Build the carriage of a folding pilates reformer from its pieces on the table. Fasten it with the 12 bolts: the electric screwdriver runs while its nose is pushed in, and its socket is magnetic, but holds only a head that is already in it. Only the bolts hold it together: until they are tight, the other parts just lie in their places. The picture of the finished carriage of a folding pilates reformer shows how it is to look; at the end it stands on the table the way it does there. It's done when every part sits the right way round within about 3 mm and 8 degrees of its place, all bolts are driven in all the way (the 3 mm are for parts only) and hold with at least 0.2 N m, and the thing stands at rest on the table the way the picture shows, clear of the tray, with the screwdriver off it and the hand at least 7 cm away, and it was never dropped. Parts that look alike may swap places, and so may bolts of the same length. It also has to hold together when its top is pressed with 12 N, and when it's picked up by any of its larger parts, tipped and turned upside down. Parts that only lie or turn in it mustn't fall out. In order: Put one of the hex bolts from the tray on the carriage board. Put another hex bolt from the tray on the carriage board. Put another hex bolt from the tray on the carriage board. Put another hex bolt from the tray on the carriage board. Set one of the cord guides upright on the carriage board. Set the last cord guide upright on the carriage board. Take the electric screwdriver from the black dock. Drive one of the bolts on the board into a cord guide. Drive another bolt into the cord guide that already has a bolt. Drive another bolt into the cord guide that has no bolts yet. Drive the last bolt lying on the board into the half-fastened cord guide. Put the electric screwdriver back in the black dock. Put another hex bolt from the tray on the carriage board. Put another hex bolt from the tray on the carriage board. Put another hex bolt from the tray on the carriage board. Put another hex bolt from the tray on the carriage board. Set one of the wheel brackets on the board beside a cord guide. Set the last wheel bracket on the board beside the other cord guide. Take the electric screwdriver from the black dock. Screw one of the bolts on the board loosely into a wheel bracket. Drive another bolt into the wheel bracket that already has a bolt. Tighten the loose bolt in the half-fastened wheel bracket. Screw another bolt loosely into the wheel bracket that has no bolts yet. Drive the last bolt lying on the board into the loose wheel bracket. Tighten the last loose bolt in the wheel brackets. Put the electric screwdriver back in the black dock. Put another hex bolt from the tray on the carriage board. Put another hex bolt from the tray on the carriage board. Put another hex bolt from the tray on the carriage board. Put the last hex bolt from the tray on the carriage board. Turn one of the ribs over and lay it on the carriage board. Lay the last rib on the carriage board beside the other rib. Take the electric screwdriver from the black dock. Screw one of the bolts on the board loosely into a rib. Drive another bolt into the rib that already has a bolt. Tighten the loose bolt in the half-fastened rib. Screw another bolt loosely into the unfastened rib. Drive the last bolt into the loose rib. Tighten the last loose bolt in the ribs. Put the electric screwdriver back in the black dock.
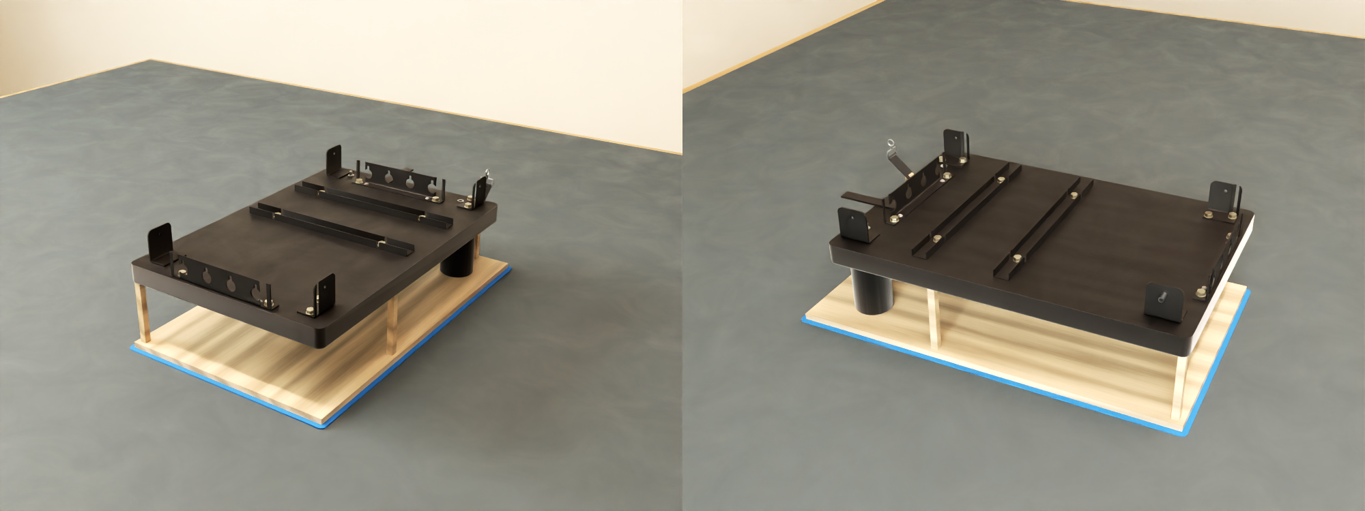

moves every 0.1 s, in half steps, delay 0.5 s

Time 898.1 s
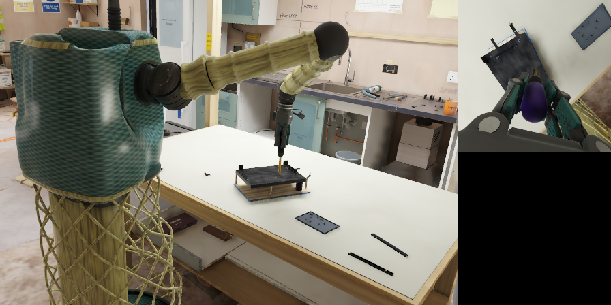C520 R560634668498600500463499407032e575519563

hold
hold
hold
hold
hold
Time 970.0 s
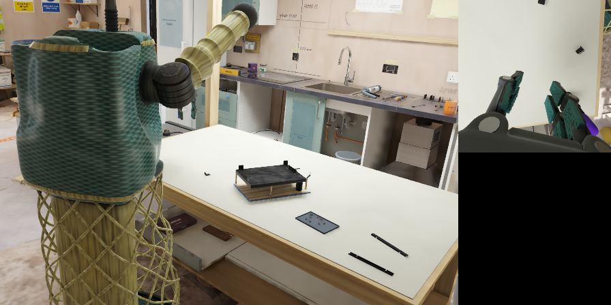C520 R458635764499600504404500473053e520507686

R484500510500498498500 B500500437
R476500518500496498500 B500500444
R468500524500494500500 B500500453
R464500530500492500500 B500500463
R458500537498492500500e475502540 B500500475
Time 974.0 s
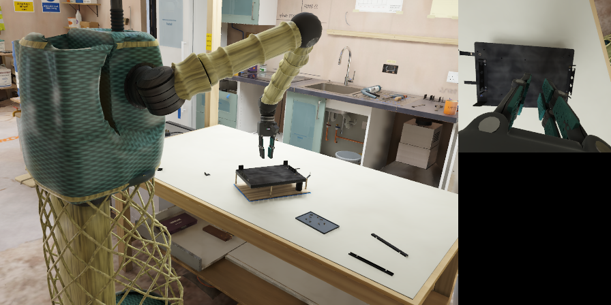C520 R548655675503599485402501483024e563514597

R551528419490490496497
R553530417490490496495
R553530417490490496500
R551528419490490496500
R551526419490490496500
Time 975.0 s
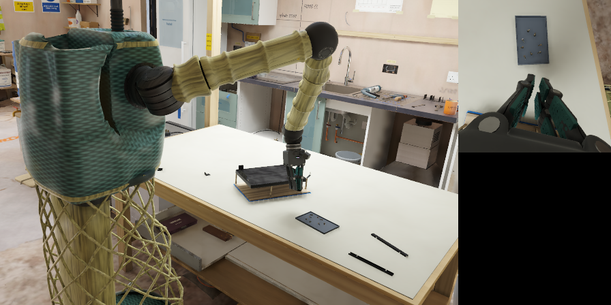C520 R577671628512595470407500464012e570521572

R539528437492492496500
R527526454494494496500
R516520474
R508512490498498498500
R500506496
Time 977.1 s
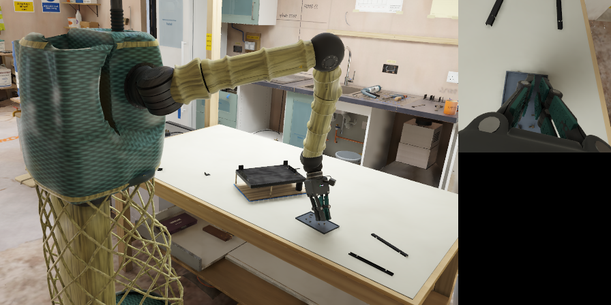C520 R596685596522589460412500452012e573527564

R498512504492502496500
R498510502
R498506500
R498502500
hold
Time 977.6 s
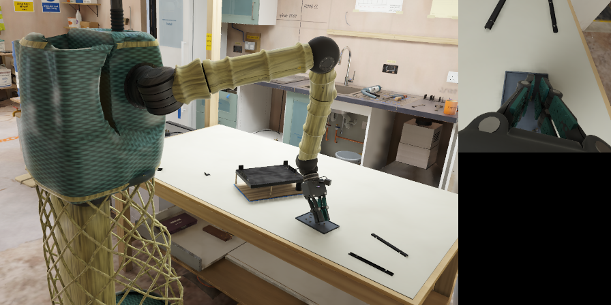C520 R596688598526581447410500456012e573532580

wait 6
R500502500500500500494
hold
hold
hold
hold
hold
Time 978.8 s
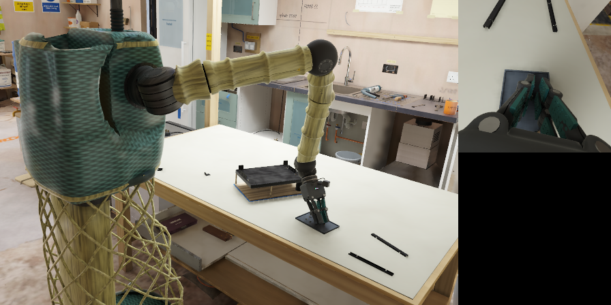C520 R596690598527580446410500456012e573533582

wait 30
R498500500
R500498500
R500492500
R500486500
R498482502
R494480504502500500500
R486478518506500502500
R478476534508502506500
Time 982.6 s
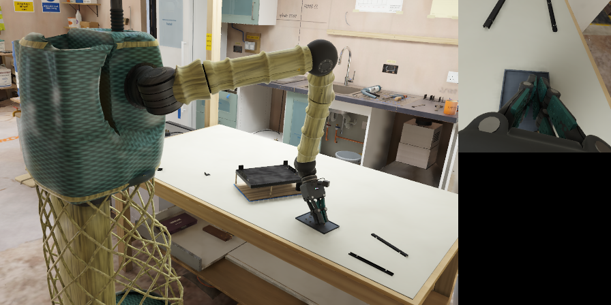C520 R596690598526580446410500456006e573533582

R469474552512502508500
R459476569518502508500
R455476579520502510500
R455476579520502510500
R453476581520504510500
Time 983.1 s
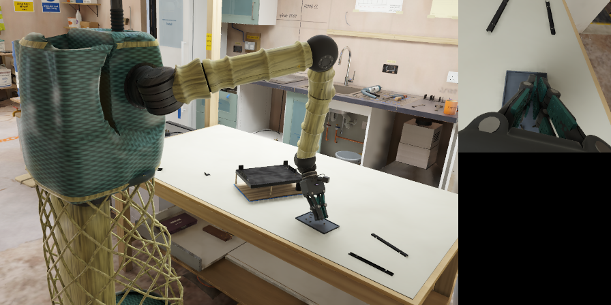C520 R594684601526582448410500456006e572528579

R451476583520504510500
R453474583520502510500
R455474583520502510500
R455474583522504510500
R451476581522504510500
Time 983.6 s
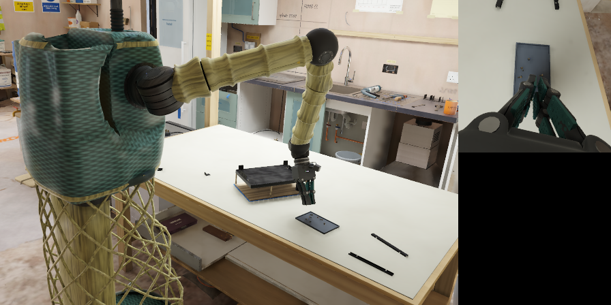C520 R583678621518591463409501458006e571524577

R453478579520502510500
R455482577520502510500
R463490564518502508500
R471498548514502506500
R482506530
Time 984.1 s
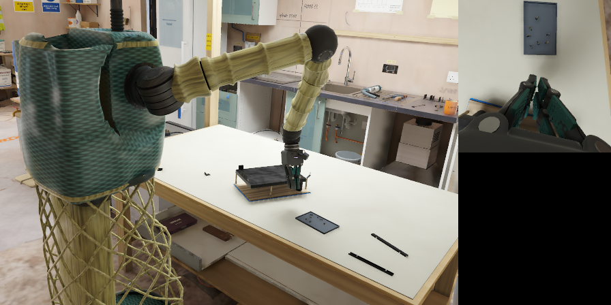C520 R570671643509598481408501461006e570522578

R490508516504500502500
R494506506
hold
R500500500502500500500
R500500500
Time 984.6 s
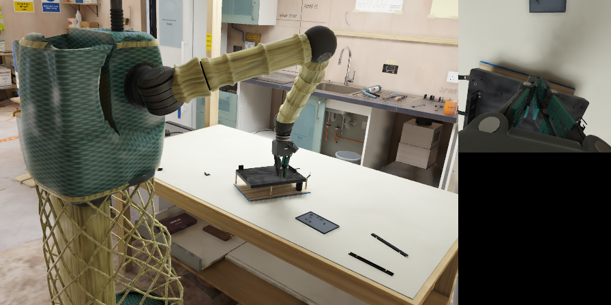C520 R560668661502600495407500463006e570524581

hold
hold
hold
hold
hold
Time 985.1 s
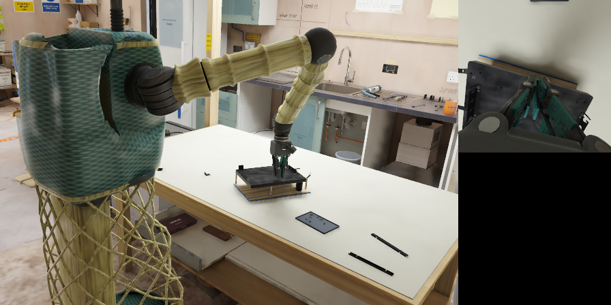C520 R560669662502600497407500463006e571524581

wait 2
R498504502
R496510508
R496512510
R496510510
R496508508
R498508506
R498508502
R498506500
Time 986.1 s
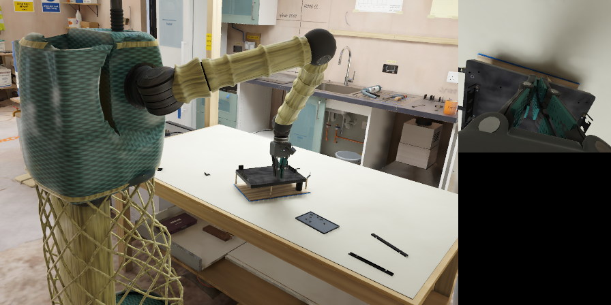C520 R559671663502600497407500463006e571526583

R500506500
R500504502
R500504502
hold
hold
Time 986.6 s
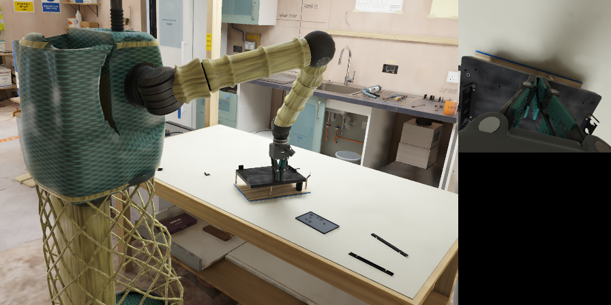C520 R559673664502600497407500463006e571527585

hold
hold
hold
hold
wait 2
R498500500500500500506
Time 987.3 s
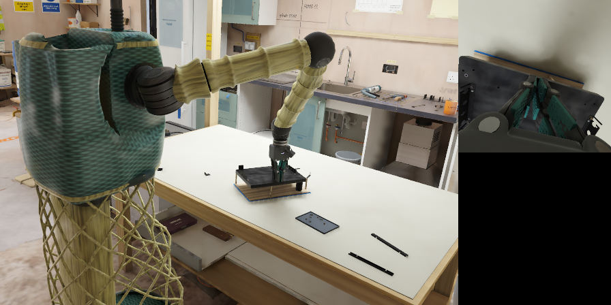C520 R559674664502600497407500463006e571528586

hold
hold
R500500500
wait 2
R500498500
R500494498
R500486496
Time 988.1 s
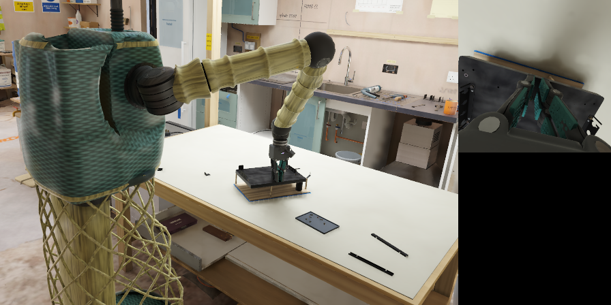C520 R559674664502600497407500463013e571528586

R502478492
R502478490
R502484492
R504490494
hold
